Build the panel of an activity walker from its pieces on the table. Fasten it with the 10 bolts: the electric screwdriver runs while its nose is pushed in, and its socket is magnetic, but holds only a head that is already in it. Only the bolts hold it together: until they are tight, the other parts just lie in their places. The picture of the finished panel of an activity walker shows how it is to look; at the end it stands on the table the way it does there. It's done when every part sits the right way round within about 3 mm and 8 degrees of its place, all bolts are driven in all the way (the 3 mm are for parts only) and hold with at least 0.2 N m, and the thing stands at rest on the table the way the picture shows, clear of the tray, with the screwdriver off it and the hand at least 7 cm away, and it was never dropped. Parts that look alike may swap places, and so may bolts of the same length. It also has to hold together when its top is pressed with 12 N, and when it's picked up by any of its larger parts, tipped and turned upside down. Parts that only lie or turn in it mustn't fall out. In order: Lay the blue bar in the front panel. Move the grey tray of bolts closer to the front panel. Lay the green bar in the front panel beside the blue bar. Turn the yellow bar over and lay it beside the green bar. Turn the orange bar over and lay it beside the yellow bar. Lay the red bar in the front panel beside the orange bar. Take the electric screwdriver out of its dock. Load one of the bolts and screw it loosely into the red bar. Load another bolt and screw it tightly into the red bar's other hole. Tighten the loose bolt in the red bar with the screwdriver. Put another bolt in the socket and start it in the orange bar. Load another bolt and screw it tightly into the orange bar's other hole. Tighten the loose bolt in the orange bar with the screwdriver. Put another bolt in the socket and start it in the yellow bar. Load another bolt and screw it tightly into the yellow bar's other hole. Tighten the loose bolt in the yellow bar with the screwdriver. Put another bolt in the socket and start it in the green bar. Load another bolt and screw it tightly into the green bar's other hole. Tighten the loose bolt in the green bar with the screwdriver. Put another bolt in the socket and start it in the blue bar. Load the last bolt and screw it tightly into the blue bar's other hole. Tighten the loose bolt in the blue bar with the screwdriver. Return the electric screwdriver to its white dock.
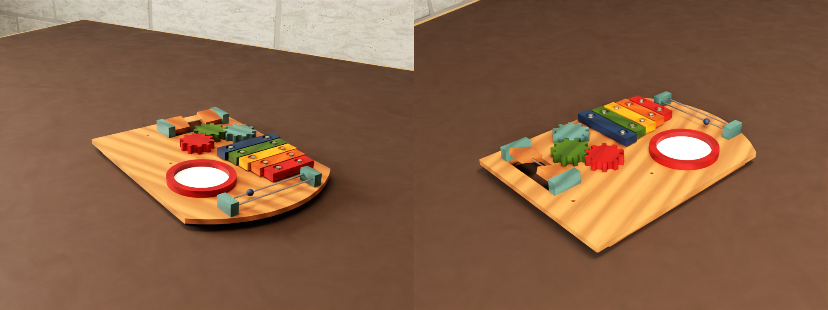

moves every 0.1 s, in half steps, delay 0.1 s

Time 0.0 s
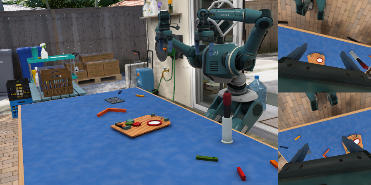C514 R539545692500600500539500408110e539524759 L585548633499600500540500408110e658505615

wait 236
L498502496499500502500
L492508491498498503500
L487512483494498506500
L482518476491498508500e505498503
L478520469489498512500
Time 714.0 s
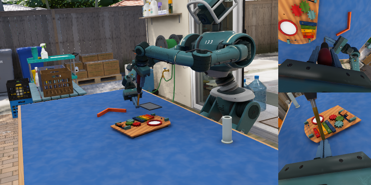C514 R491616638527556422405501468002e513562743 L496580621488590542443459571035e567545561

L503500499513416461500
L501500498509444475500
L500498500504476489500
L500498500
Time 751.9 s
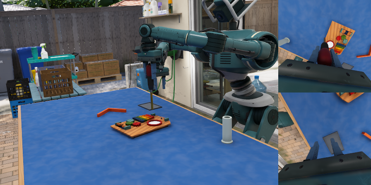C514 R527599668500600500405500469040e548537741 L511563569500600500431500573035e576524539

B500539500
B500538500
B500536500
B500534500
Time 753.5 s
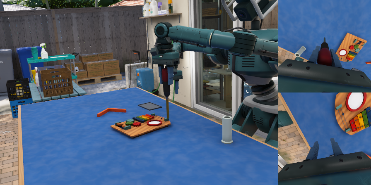C514 R541599634500600500405500469040e563537705 L526563535500600500431500573035e591524503

hold
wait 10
L503492499
L510476499
L526464499
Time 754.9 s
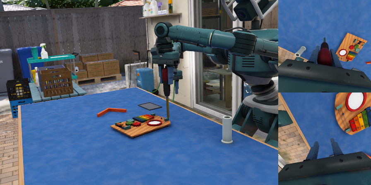C514 R541599634500600500405500469040e564537705 L526562534501600500431500573035e592524503

L554466498e531478462
L579476499e546472443
L594486500
L598492501
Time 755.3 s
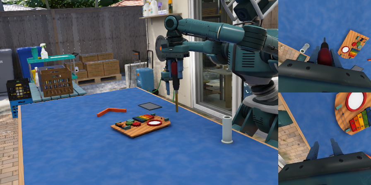C514 R541599634500600500405500469040e564537705 L538556534500600500431500573035e597519495

L598498501
L599498499
L599496499
L599496499
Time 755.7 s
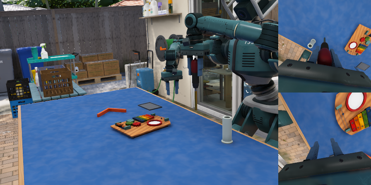C514 R541599634500600500405500469040e563537705 L559556534500600500431500573035e608518484

L598498501
L595504499e554498466
L587514497
L574522496501500498500
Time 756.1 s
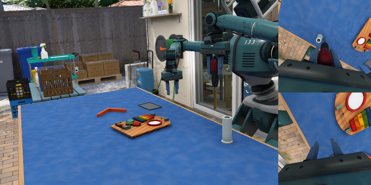C514 R541599634500600500405500469040e564537705 L579556534500600500431500573035e619518476

L554528498
L533528498
L514516499
L504504500
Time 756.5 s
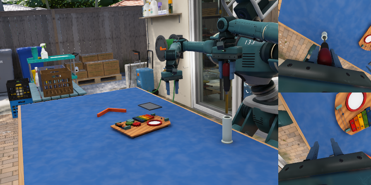C514 R541599634500600500405500469040e564537705 L589562534500600500431500573035e626521471

hold
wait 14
L500500500
L499506502
L499510502
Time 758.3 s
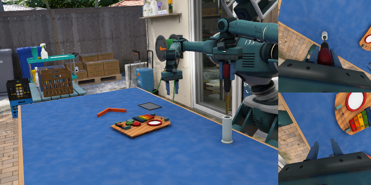C514 R541599634500600500405500469040e564537705 L589562534501600500431500573035e627521471

L499510502
L500510500
L500510500
L500510500
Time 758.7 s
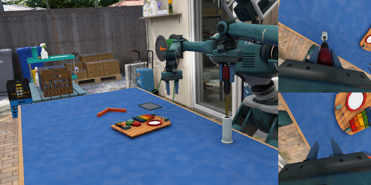C514 R541599634500600500405500469040e564537705 L589565534501600500431500573035e626523471

L499510502
L500510500
L498510499
L498508499
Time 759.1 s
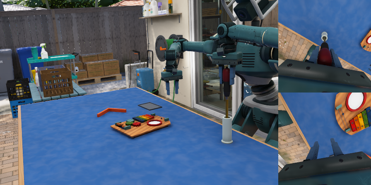C514 R541599634500600500405500469040e564537705 L589567534501600500431500573035e626524471

L500508500
L502506501
hold
L500500500
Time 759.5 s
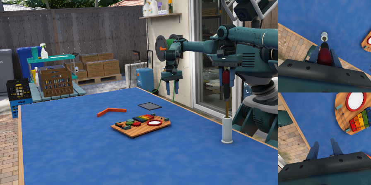C514 R541599634500600500405500469040e564537705 L589569534501600500431500573035e626525470

hold
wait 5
L500514500
L502536501
L502556501
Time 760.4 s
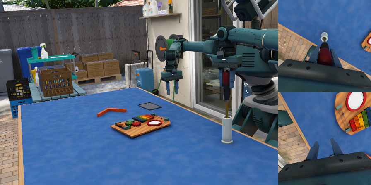C514 R541599634500600500405500469040e564537705 L589571534501600500431500573035e626525470

L500566500
L500568500
L500562500e499526497
L502548501
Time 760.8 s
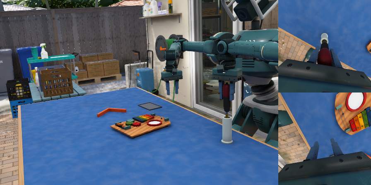C514 R541599634500600500405500469040e564537705 L589585534501600500431500573035e626532469

L500530500
L500518500
L499516502
L499512502
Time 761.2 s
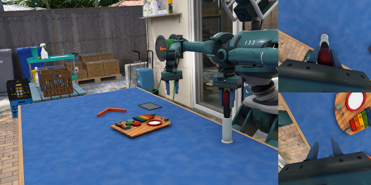C514 R541599634500600500405500469040e564537705 L589592534501600500431500573035e625536469

hold
hold
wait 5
L499504502502500501518
hold
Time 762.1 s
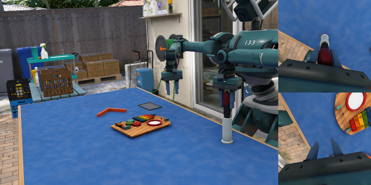C514 R541599634500600500405500469040e564537705 L589593534501600500431501573035e625536469

hold
hold
L500498500
L500484500
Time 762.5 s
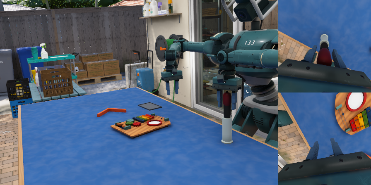C514 R541599634500600500405500469040e564537705 L589593534501600500431500573053e625536469

L500464500
L502448501
L503438502500500500504
L507434508
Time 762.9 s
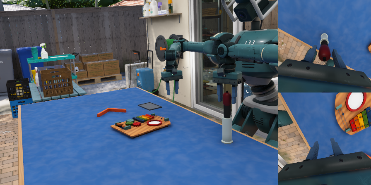C514 R541599634500600500405500469040e564537705 L589585534500600500431500573053e626533469

L513434517
L528442532e489456512
L543452543
L543464545
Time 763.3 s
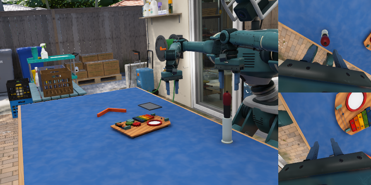C514 R541599634500600500405500469040e564537705 L593572539500600500431500573057e625526471

L535474536
L520484521
hold
hold
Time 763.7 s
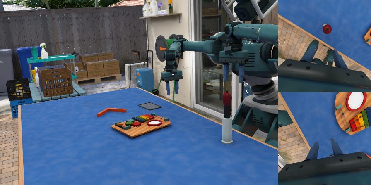C514 R541599634500600500405500469040e563537705 L599567545500600500431500573057e621520474

hold
hold
hold
hold
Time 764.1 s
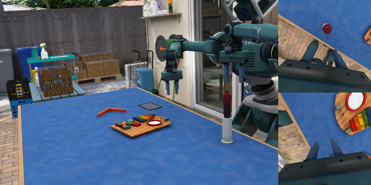C514 R541599634500600500405500469040e563537705 L599567545500600500431500573057e621520474

hold
hold
hold
hold
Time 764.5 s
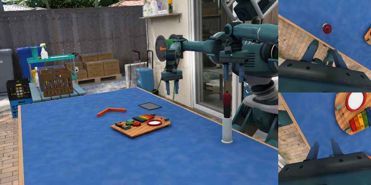C514 R541599634500600500405500469040e563537705 L599567545500600500431500573057e621520474

done
